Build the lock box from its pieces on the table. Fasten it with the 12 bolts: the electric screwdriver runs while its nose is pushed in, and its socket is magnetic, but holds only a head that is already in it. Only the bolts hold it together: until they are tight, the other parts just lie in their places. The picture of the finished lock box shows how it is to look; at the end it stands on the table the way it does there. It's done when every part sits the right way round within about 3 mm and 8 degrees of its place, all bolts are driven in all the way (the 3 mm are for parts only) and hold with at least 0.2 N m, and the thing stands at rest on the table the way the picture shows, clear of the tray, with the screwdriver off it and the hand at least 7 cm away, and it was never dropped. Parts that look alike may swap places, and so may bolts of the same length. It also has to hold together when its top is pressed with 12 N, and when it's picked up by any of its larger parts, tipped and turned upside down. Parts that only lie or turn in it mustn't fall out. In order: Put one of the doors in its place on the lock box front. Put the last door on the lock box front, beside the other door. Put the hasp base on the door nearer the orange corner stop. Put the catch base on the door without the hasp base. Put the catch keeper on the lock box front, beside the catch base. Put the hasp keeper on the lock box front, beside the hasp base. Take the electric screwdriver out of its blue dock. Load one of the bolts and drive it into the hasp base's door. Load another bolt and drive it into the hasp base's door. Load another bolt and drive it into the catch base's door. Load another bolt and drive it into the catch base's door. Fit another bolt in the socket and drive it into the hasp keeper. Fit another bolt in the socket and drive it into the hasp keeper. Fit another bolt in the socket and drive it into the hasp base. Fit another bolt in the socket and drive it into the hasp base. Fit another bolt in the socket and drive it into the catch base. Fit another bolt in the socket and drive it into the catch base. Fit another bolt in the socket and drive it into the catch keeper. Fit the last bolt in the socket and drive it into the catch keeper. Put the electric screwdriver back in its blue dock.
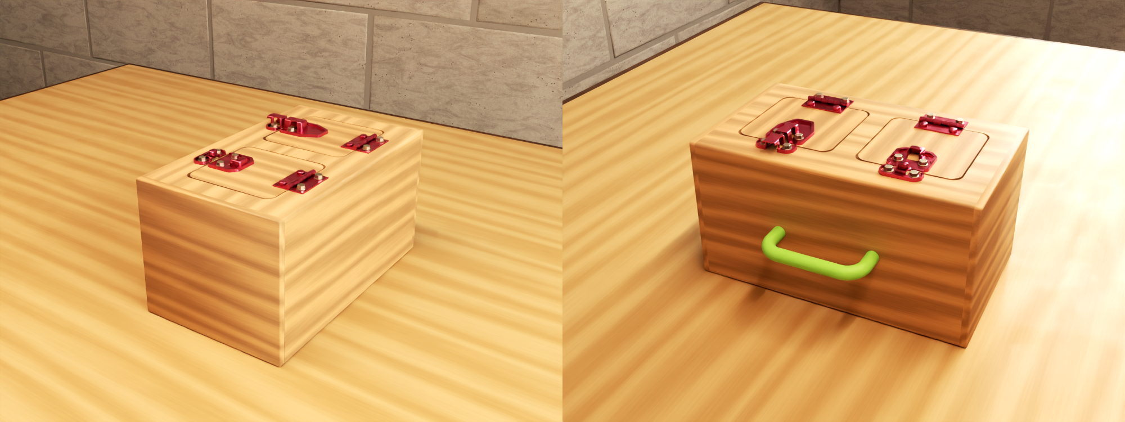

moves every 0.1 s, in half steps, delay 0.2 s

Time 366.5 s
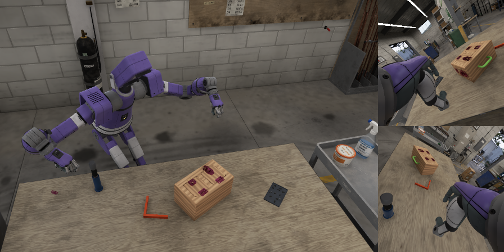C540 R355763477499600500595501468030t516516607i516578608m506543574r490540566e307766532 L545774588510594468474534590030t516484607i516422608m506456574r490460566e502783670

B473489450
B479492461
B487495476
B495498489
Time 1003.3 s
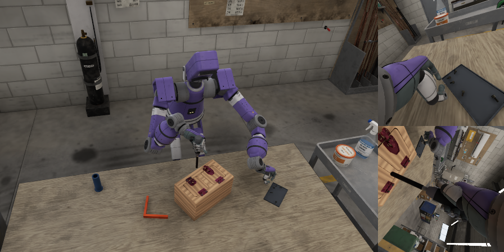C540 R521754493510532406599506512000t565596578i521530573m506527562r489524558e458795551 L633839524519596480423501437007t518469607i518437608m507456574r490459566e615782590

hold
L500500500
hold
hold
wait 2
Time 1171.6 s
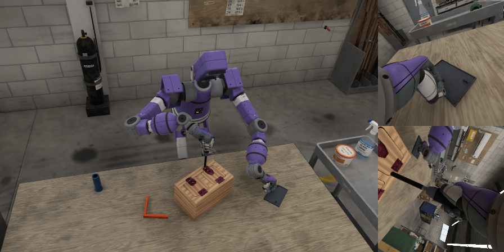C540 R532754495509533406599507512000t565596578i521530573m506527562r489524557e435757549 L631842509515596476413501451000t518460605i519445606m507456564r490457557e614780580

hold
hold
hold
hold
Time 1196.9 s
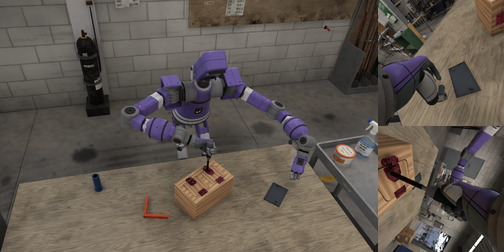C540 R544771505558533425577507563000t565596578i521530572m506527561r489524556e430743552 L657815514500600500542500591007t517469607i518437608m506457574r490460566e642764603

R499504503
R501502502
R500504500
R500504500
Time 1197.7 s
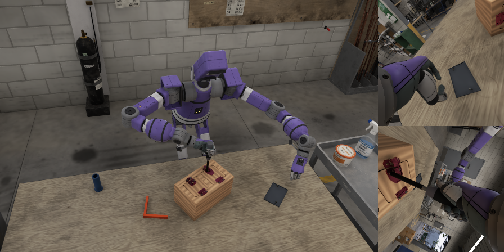C540 R544772505558533425577507563000t565596578i521530572m506527561r489524556e430743552 L657815514500600500542500591007t517469607i518437608m506457574r490460566e642764603

hold
hold
hold
hold
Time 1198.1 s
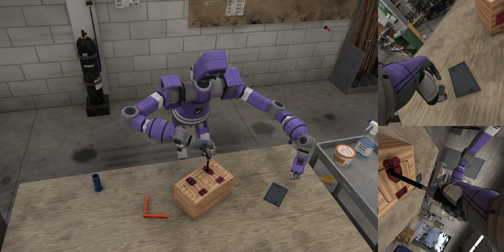C540 R544772505558533425577507563000t565596578i521530572m506527561r489524556e430743552 L657815514500600500542500591007t517469607i518437608m506457574r490460566e642764603

hold
hold
hold
hold
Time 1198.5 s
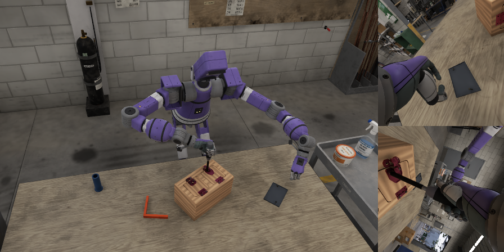C540 R544772505558533425577507563000t565596578i521530572m506527561r489524556e430743552 L657815514500600500542500591007t517469607i518437608m506457574r490460566e642764603

hold
hold
hold
hold
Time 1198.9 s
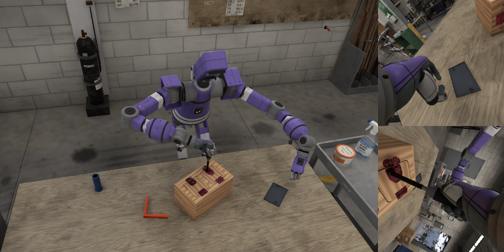C540 R544772505558533425577507563000t565596578i521530572m506527561r489524556e430743552 L657815514500600500542500591007t517469607i518437608m506457574r490460566e642764603

hold
hold
hold
hold
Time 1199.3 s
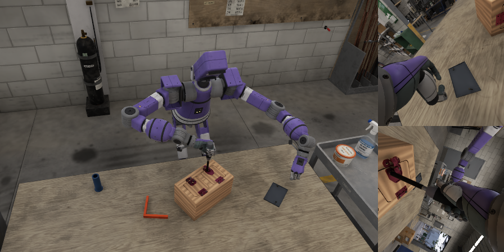C540 R544772505558533425577507563000t565596578i521530572m506527561r489524556e430743552 L657815514500600500542500591007t517469607i518437608m506457574r490460566e642764603

hold
hold
hold
hold
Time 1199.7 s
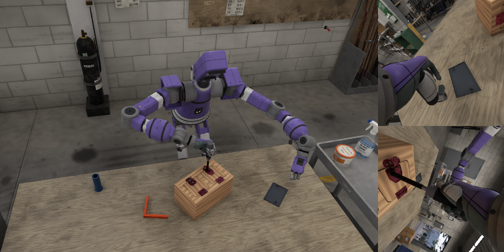C540 R544772505558533425577507563000t565596578i521530572m506527561r489524556e430743552 L657815514500600500542500591007t517469607i518437608m506457574r490460566e642764603

hold
hold
hold
hold
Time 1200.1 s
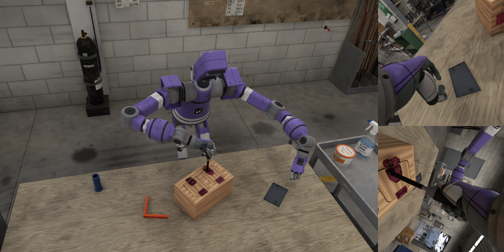C540 R544772505558533425577507563000t565596578i521530572m506527561r489524556e430743552 L657815514500600500542500591007t517469607i518437608m506457574r490460566e642764603

hold
hold
hold
hold
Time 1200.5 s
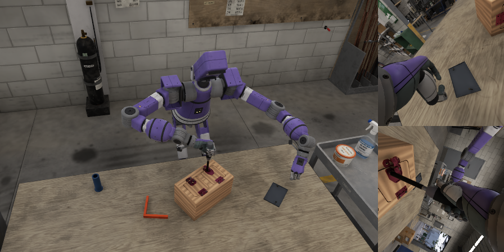C540 R544772505558533425577507563000t565596578i521530572m506527561r489524556e430743552 L657815514500600500542500591007t517469607i518437608m506457574r490460566e642764603

hold
hold
hold
hold
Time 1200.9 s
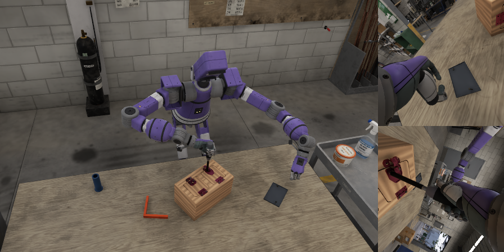C540 R544772505558533425577507563000t565596578i521530572m506527561r489524556e430743552 L657815514500600500542500591007t517469607i518437608m506457574r490460566e642764603

hold
hold
R500500500
hold
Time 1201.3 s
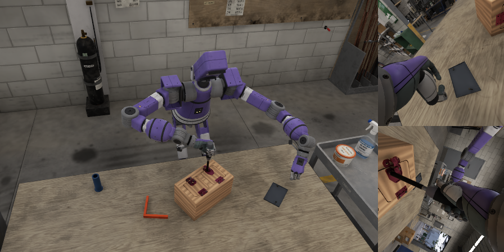C540 R544772505558533425577507563000t565596578i521530572m506527561r489524556e430743552 L657815514500600500542500591007t517469607i518437608m506457574r490460566e642764603

R500502500500500500500
R502502499
R503502501
R501502502
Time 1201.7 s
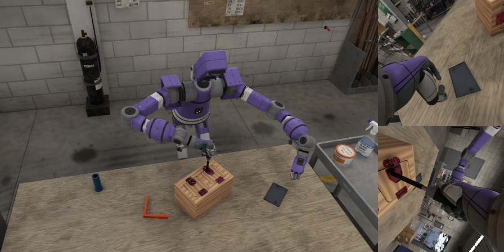C540 R544772505558532425577507563000t565596578i521530572m506527561r489524557e430743552 L657815514500600500542500591007t517469607i518437608m506457574r490460566e642764603

R499502503
R496502502
R496500502
R497500499
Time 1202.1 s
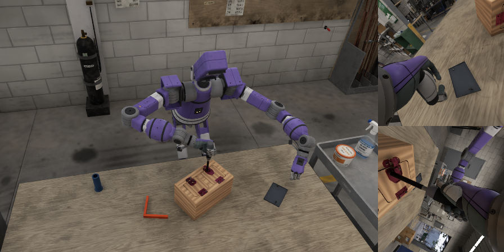C540 R544772505558533425577507563000t565596578i521530572m506527561r489524556e430743552 L657815514500600500542500591007t517469607i518437608m506457574r490460566e642764603

R498500496
R500500496
R503498496
R504498500
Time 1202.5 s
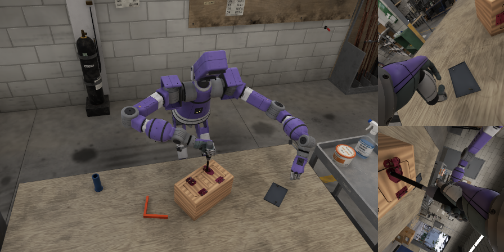C540 R543772505558533425577507563000t564596578i521530572m506527561r489524556e430744552 L657815514500600500542500591007t517469607i518437608m506457574r490460566e642764603

R505498502
R502498504
R500498504
R497500504
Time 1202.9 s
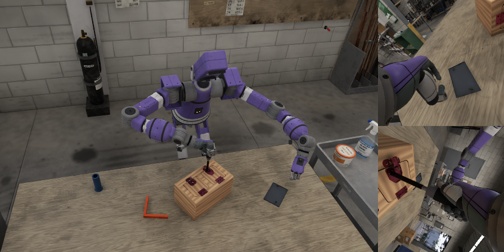C540 R544772505558533425577507563000t565596578i521530572m506527561r489524556e430743552 L657815514500600500542500591007t517469607i518437608m506457574r490460566e642764603

R494500501
R495500498
R498502496
R501502497
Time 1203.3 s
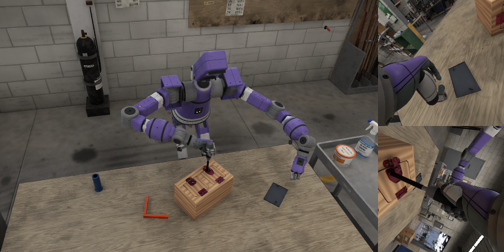C540 R543772505558532425577507563000t565596578i521530572m506527561r489524556e429744553 L657815514500600500542500591007t517469607i518437608m506457574r490460566e642764603

R503500501
R503500501
hold
hold
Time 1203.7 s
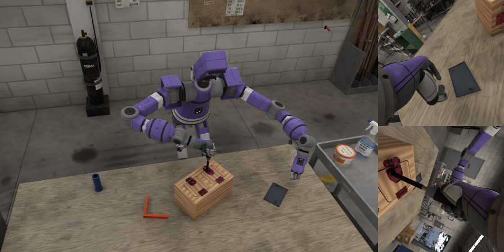C540 R543772505558533425577507563000t565596578i521530572m506527561r489524556e430744552 L657815514500600500542500591007t517469607i518437608m506457574r490460566e642764603

hold
Re509638514
hold
hold
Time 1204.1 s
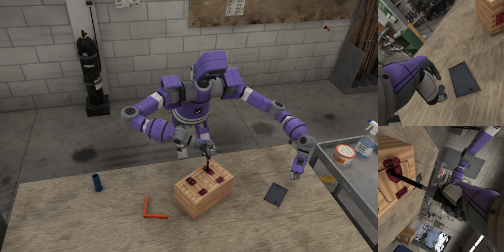C540 R544772506558533426577507564000t565596578i521530572m506527561r489524556e430748552 L657815514500600500542500591007t517469607i518437608m506457574r490460566e642763603

hold
hold
hold
hold
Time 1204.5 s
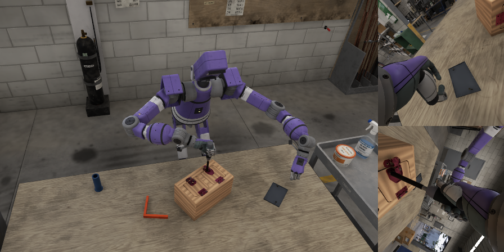C540 R544772505558533425577507563000t565596578i521530572m506527561r489524556e431761554 L657815514500600500542500591007t517469607i518437608m506457574r490460566e642763603

hold
hold
hold
hold
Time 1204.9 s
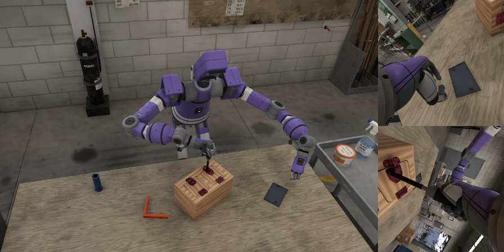C540 R543772505558532425577507563000t565596578i521530572m506527561r489524556e431761554 L657815514500600500542500591007t517469607i518437608m506457574r490460566e642763603

hold
R500504500
R500506500
R500510500
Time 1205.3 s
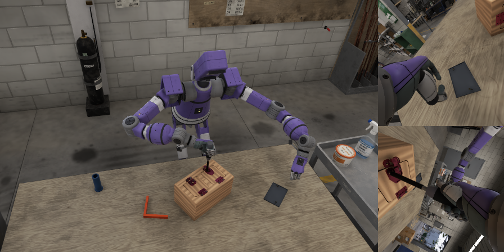C540 R543772505558532425577507563000t565596578i521530572m506527561r489524556e431761554 L657815514500600500542500591007t517469607i518437608m506457574r490460566e642763603

hold
hold
R500508500497500499500
hold
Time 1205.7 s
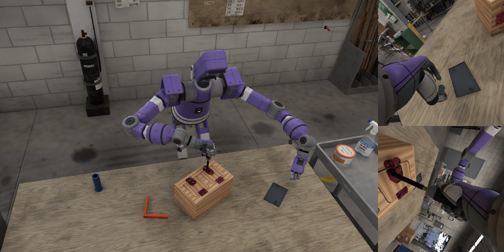C540 R543772505558533425577507563000t565596578i521530572m506527561r489524556e431761554 L657815514500600500542500591007t517469607i518437608m506457574r490460566e642763603

R499510498
hold
R501508497
hold
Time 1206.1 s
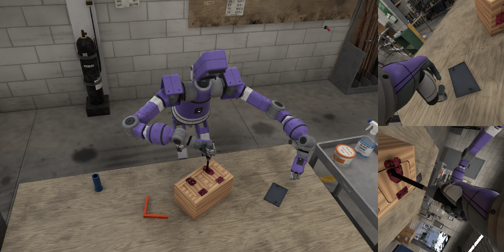C540 R543773505558532425577507563000t565596578i521530572m506527561r488524556e431761554 L657815515500600500542500591007t517469607i518437608m506457574r490460566e642763603

R502508499
hold
R500510500
hold
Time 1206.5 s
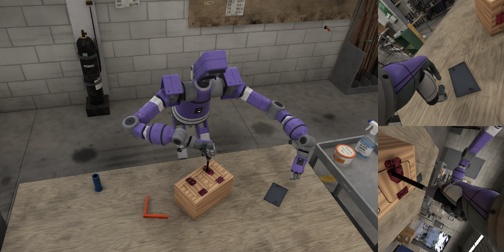C540 R544773505558532425577507563000t565596578i521530572m506527561r488524556e431761554 L657815515500600500542500591007t517469607i518437608m506457574r490460566e642763603

hold
hold
hold
hold
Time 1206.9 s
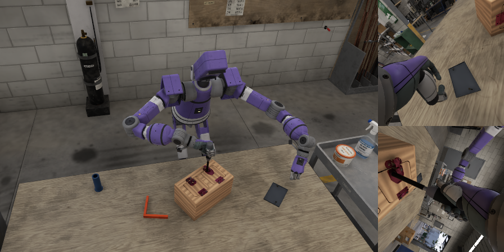C540 R543773505558532425577507563000t565596578i521530572m506527561r488524556e431762554 L657815515500600500542500591007t517469607i518437608m506457574r490460566e642763603

R501510497
hold
hold
R500508500
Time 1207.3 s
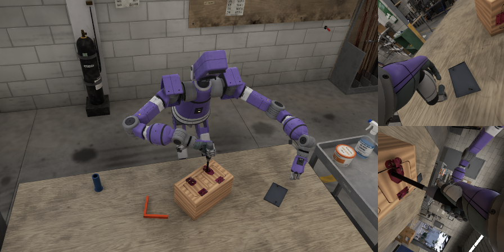C540 R543773505558532425577507563000t565596578i521530572m506527561r488524556e431762554 L657815515500600500542500591007t517469607i518437608m506457574r490460566e642763603

hold
hold
hold
R502510499
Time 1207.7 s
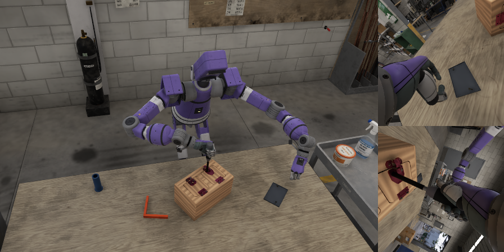C540 R543773505558532425577507563000t565596578i521530572m506527561r488524556e431762554 L657815515500600500542500591007t517469607i518437608m506457574r490460566e642763603

hold
hold
R499508498
R499510498
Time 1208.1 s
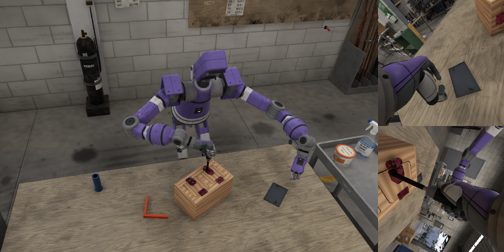C540 R544774505558532425577507563000t565596578i521530572m506528562r488524557e431762554 L657815515500600500542500591007t517469607i518437608m506457574r490460566e642763603

hold
hold
hold
hold
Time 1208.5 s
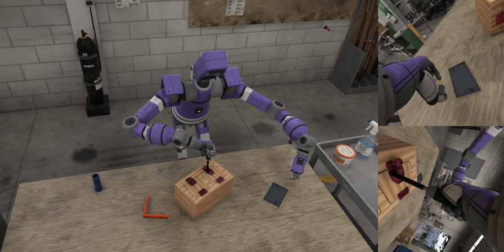C540 R543774505558532425577507563000t565596578i521530572m506527561r488524557e431762554 L657815515500600500542500591007t517469607i518437608m506457574r490460566e642763603

hold
Re534616522
hold
hold
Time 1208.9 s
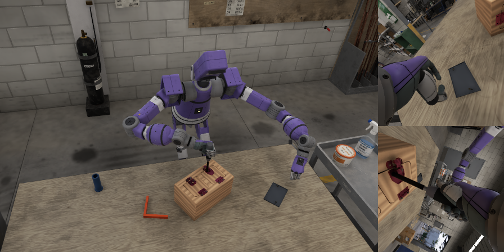C540 R544774505558532425577507563000t565596578i521530572m506527561r488524557e433767555 L657815515500600500542500591007t517469607i518437608m506457574r490460566e642763603

hold
hold
hold
hold
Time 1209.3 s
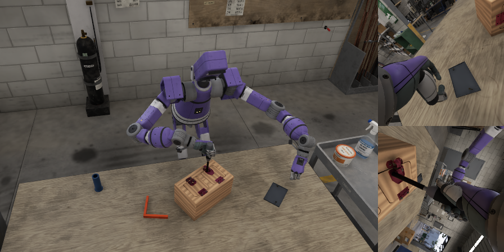C540 R543774505558532425577507563000t565596578i521530572m506527561r488524557e435776556 L657815515500600500542500591007t517469607i518437608m506457574r490460566e642764603

hold
hold
hold
hold
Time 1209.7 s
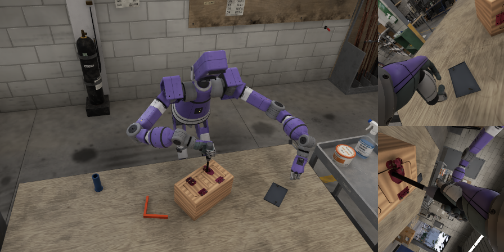C540 R543774505558532425577507563000t565596578i521530572m506527561r488524557e435776556 L657815515500600500542500591007t517469607i518437608m506457574r490460566e642764603

hold
hold
hold
hold
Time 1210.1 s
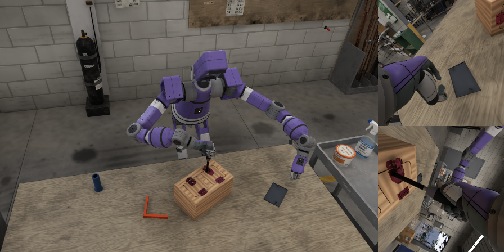C540 R543774505558532425577507563000t565596578i521530572m506527561r488524557e435776556 L657815515500600500542500591007t517469607i518437608m506457574r490460566e642764603

hold
hold
hold
hold
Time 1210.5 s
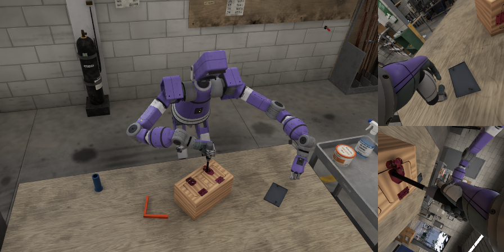C540 R543774505558532425577507563000t565596578i521530572m506527561r488524557e435776556 L657815515500600500542500591007t517469607i518437608m506457574r490460566e642764603

hold
hold
hold
hold
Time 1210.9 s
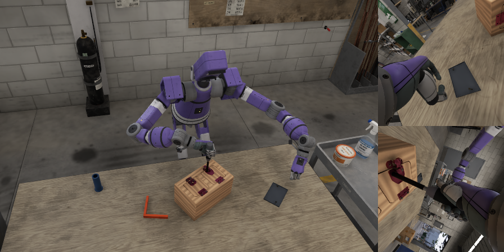C540 R543774505558532425577507563000t565596578i521530572m506527561r488524557e435776556 L657815515500600500542500591007t517469607i518437608m506457574r490460566e642764603

hold
hold
hold
hold
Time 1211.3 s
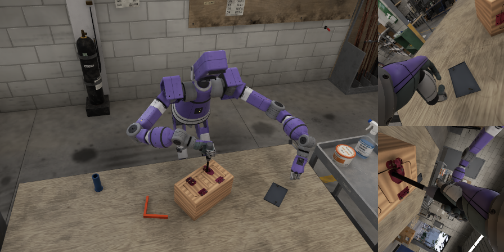C540 R543774505558532425577507563000t565596578i521530572m506527561r488524557e435776556 L657815515500600500542500591007t517469607i518437608m506457574r490460566e642764603

hold
hold
hold
hold
